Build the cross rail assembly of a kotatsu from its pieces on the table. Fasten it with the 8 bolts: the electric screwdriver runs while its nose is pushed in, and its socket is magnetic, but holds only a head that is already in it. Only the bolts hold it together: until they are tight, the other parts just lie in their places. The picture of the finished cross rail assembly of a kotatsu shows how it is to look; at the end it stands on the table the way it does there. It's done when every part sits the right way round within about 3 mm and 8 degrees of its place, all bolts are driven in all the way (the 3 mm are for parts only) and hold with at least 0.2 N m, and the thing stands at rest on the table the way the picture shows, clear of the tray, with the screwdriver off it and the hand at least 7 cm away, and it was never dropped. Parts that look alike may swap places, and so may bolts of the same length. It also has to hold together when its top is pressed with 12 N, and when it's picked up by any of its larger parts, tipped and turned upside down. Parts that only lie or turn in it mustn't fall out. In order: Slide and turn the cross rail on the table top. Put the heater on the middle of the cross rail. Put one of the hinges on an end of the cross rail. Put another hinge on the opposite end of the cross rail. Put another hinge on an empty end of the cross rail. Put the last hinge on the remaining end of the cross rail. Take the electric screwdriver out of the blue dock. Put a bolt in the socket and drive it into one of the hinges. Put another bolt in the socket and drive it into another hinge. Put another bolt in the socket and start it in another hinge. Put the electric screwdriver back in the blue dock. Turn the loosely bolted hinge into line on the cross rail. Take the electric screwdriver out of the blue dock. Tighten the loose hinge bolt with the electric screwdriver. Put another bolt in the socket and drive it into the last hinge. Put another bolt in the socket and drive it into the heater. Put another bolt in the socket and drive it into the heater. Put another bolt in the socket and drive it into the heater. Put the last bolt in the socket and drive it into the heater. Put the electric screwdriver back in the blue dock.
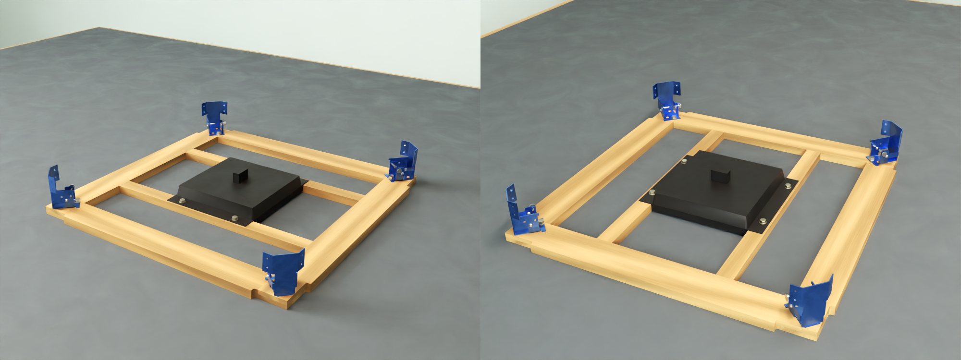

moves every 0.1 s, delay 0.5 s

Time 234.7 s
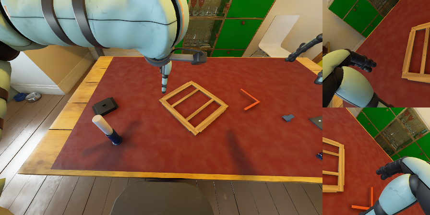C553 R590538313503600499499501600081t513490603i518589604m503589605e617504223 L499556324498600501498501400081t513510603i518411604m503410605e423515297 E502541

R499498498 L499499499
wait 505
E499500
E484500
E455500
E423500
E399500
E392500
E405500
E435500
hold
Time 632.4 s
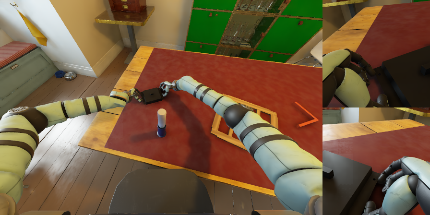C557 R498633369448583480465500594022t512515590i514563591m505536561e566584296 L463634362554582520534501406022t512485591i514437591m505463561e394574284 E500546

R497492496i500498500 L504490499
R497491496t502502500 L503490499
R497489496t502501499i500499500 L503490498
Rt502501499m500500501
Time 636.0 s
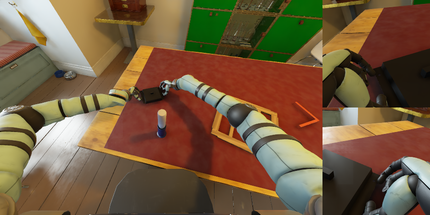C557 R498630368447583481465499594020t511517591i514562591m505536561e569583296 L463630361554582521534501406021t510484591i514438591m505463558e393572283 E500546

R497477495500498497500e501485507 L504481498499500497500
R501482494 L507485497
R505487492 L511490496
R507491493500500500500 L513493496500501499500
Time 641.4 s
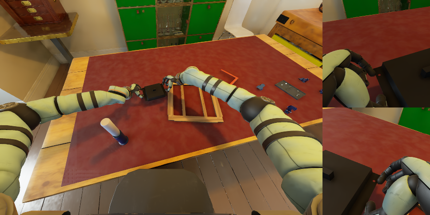C557 R502620367452585480465502594020t511517591i514562591m505536561e576575297 L467622360558579521535498406021t510484591i514438591m505463558e392569283 E500546

B501495456
Li500502500 B501493445
B501493441
B501494443
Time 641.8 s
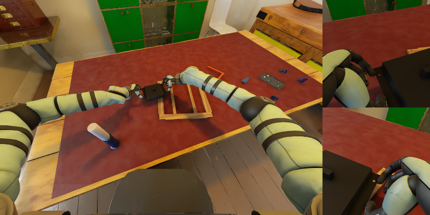C557 R502620367452586480465502594020t511517591i514562591m505536561e577575297 L467622360558578521535498406021t510484591i514438591m505463558e393569284 E500546

B500495452
L501494497 B500496467
B500498485
hold
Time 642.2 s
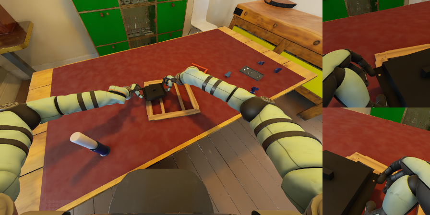C557 R502620367452586480465502594020t511517591i514562591m505536561e577575297 L467622360558579520535498406021t510484591i514438591m505463558e392569283 E500546

hold
hold
hold
hold
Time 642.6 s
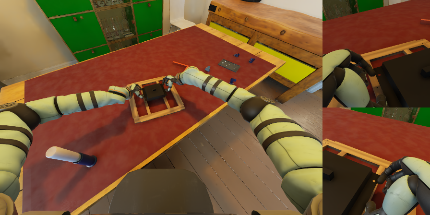C557 R502620367452585480465502594020t511516591i514561591m505536561e576575297 L467622360558579521535499406021t510484591i514438591m505463558e392569284 E500546

hold
hold
hold
hold
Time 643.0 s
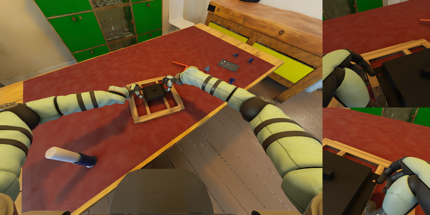C557 R502620367452586480465502594020t511516591i514561591m505536561e577575297 L467622360558579521535498406021t510484591i514438591m505463558e393569283 E500546

Lm500500501
hold
hold
hold
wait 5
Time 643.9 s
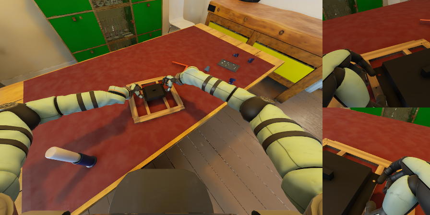C557 R502620367452586480465502594020t511516591i514561591m505536561e577575297 L467622360558579521535498406021t510484591i514438591m505463559e392569283 E500546

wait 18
R498494497
R500494498 L500494498
R503494498 L497494497
R506492499 L494493496500501500500
R509488500 L492489495
R508485500t501500500i500501500m500500501 L494485496t501501500i500499500m500500504
R500500499 L501500500500500500500
hold
hold
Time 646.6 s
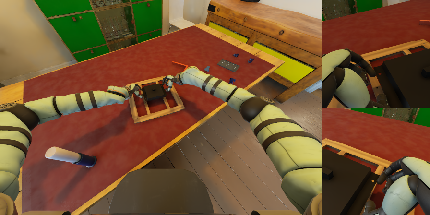C557 R503619367452585480464502593020t513517590i514562592m505536561e577575297 L466621359559578521535499406019t513483590i514439591m505463559e391568283 E500546

hold
hold
R500497498
hold
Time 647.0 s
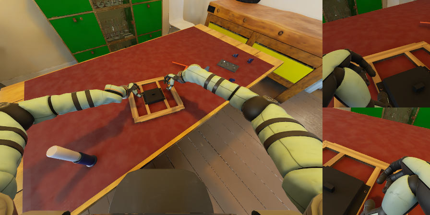C557 R504618368452586480464502593020t514517590i514562592m505536562e578575298 L465620360559578520534498406020t514483590i514438591m505463562e390568283 E500546

hold
hold
hold
hold
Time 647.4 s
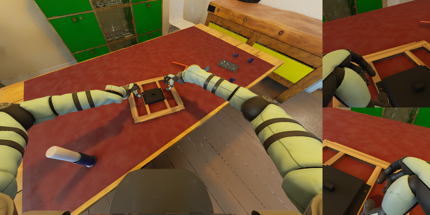C557 R504618368452586480464502593020t514517590i514562592m505536562e578575298 L465620359559578520534499406020t514484590i514438591m505463562e390568283 E500546

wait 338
Rt500498503i499503504
Rt500491510i498511511
Rt501483514i499520513
Rt499477510i500522507
Rt500481504
Rt499489500i501506499
hold
Rt499498499i500501500
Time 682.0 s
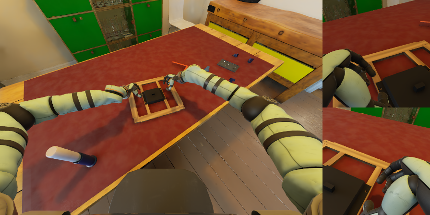C557 R504618368452586480464502593028t514512596i512570600m505536562e578575298 L465620359559578520534499406020t514484590i514438591m505463562e390568283 E500546

hold
hold
Rt500499500
hold
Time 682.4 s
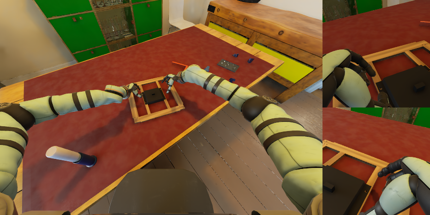C557 R504618368452586480464502593059t513491604i513588604m505536562e578575298 L465620359559578520534499406020t514484590i514438591m505463562e390568283 E500546

hold
hold
hold
hold
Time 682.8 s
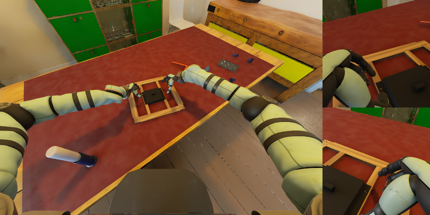C557 R504618368452586480464502593060t513490603i513589604m505536562e578575298 L465620359559578520534499406020t514484590i514438591m505463562e390568283 E500546

R500497498 L500496499
R500494498 L500490499
R501489498 L501482499
R501483498 L501471499
R501482499 L501464498e497476504
R500486499 L500462499
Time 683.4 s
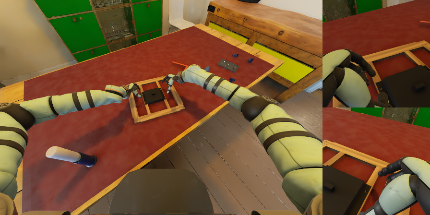C557 R504618368452586480464502593061t513489603i513589604m505536562e578575298 L465620359559578520534499406020t514484590i514438591m505463562e390568283 E500546

R500491499 L500467499
L501476499
L501485499
L501493499
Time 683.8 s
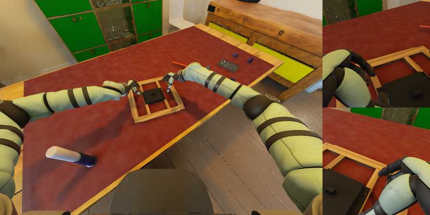C557 R504613368452586480464502593061t513489603i513589604m505536562e579572299 L465611359559578520534499406020t514484590i514438591m505463562e388560284 E500546

hold
hold
hold
hold
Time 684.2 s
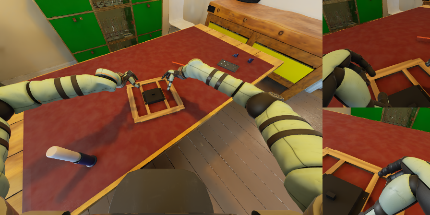C557 R504611368452586480464502593061t513489603i513589604m505536562e579571299 L465599359559578520534499406020t514484590i514438591m505463562e387554284 E500546

B502496504
B508486514
R502499499 B516473528
B523463539
B526457545
B526457545
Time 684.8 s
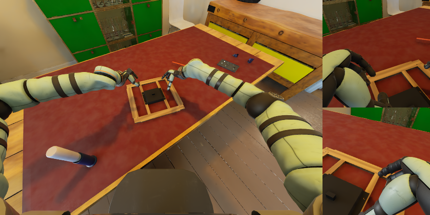C557 R504610368452586480464502593061t513489603i513589604m505536562e580571300 L465598359559578520534499406020t514484590i514438591m505463562e388554284 E500546

B522463539
B516474528
B508487514
B504491509
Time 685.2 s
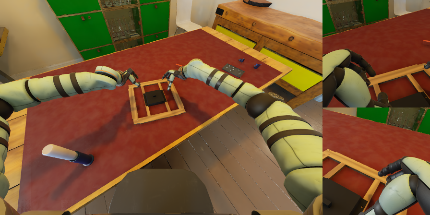C557 R505611368452585480464502593061t513489603i513589604m505536562e580571299 L466598360559578520534498406020t514484590i514438591m505463562e388554285 E500546

B506481518
B511467532
B515457542
B517452546
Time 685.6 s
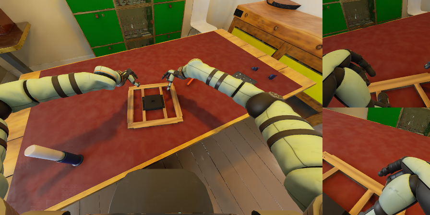C557 R503611367452585479464502593061t513489603i513589604m505536562e578571298 L464598359558579520534499406020t514484590i514438591m505463562e385554283 E500546

B517454544
B513463536
B508478522
B503490510
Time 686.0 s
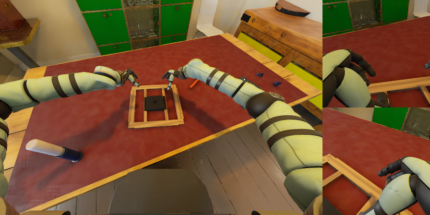C556 R506610368453586480464502593061t513489603i513589604m505536562e583571302 L467598360559578520534499406020t514484590i514438591m505463562e392554285 E500546

B502488512
B503475523
B505461535
B507452543
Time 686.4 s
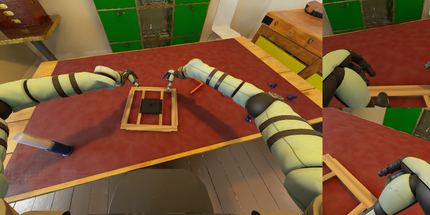C557 R503611367452585479464502593061t513489603i513589604m505536562e577571299 L464598359558579520534499406020t514484590i514438591m505463562e385554283 E500546

B508450544
B507455540
B505466531
B502481518
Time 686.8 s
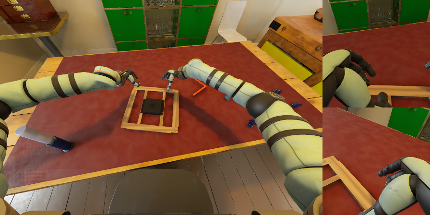C557 R506610368453586480464502593061t513489603i513589604m505536562e584571301 L467598360560578520534498406020t514484590i514438591m505463562e392554284 E500546

hold
hold
hold
hold
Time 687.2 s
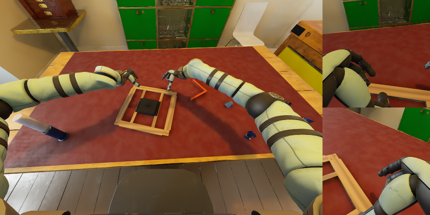C557 R503611368452585480464502593061t513489603i513589604m505536562e578571300 L464598359558579520534499406020t514484590i514438591m505463562e386554283 E500546

hold
hold
hold
hold
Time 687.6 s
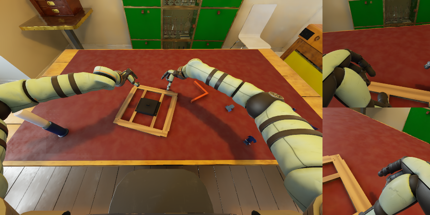C557 R504610368453586480464502593061t513489603i513589604m505536562e580571299 L465598359559578520534499406020t514484590i514438591m505463562e388554284 E500546

hold
hold
hold
hold
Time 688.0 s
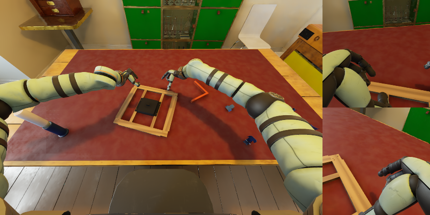C557 R504611368452585480464502593061t513489603i513589604m505536562e579571299 L465598359559578520534499406020t514484590i514438591m505463562e387554284 E500546

hold
hold
hold
hold
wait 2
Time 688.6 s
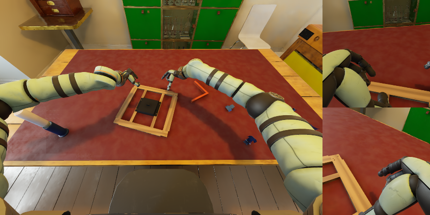C557 R504611368452586480464502593061t513489603i513589604m505536562e580571299 L465598359559578520534499406020t514484590i514438591m505463562e387554284 E500546

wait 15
R500497498t500502501i500493502
R501493498t500508501i500487501
R503488497t500511501i500484501
R511484494501500499500t500512501i500488500
R521484491503499497500t500512500i500489500
R534490488504498495500t500512500i500494500
R544496485505498494500t500511500i500495500
R548500483506498494500t500501500
R548501482505498494500t500503500i501493500m500500499
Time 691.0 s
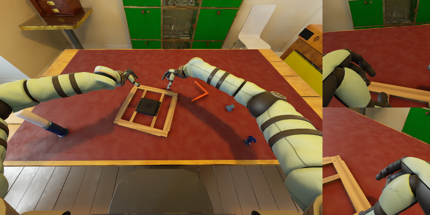C557 R505607367453586480464502593045t513498605i513575605m505536562e583569298 L465598359559578520534499406020t514484590i514438591m505463562e387554284 E500546

R549501483505498494500t500508499i501487498m500500497
R549501483505498494500t500513498i501485497
R548501483505498493500t501513498i501490498m500500497
R547502483505498493500t500497500i499509501m500500502
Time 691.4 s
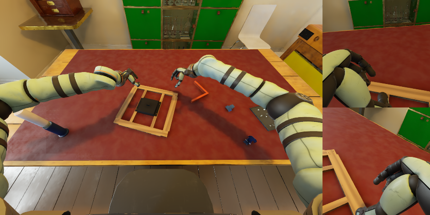C557 R522604362460590486463498593028t513511605i513567605m505536562e598566291 L465598359559578520534499406020t514484590i514438591m505463562e387554284 E500546

R547501483506498494500i499512502m500500502
R548501483506498494500m500500503
R548501483505498493500m500500502
R548502484505498493500
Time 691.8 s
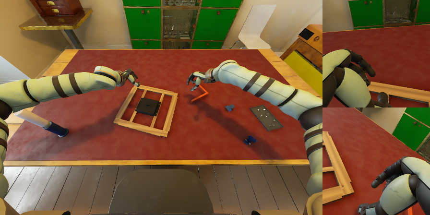C557 R543605355468595493460493591014t513519604i514554603m505536559e613563279 L465598359559578520534499406020t514484590i514438591m505463562e387554284 E500546

R548501484505498494500
R548499483505498494500
R547499482506499493500e510482475
R546502482506499493500
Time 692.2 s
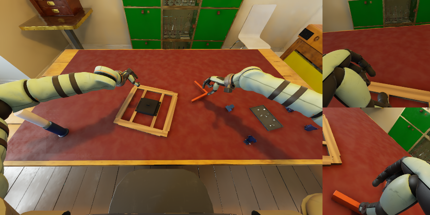C557 R565606349478598502457488589023t513515604i513564605m505536561e623557265 L465598360559578520534499406020t514484590i514438591m505463562e387554284 E500546

R539508485504498494500
R530514489503499496500
R516524494502499498500
R504528498
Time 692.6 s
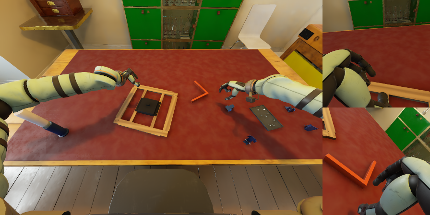C557 R586607342487599510453485587024t513514604i513564605m505536562e629549252 L465598360559578520534499406020t514484590i514438591m505463562e387554284 E500546

R498523501500500499500
R497514502
R498505500
hold
